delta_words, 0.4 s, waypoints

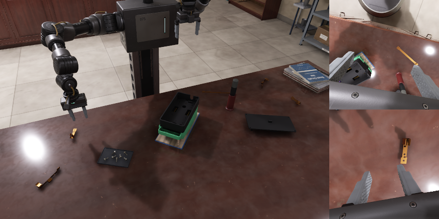R -423 814 919, 7 100 0, -96 6 -28, 50. L 122 548 1304, 0 100 0, 93 0 36, 110. Base. Camera 922, 0 64 77, 100 0 0

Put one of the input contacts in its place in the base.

R left 44 down 45 near 9 cw 15 tipleft 4 L right 0
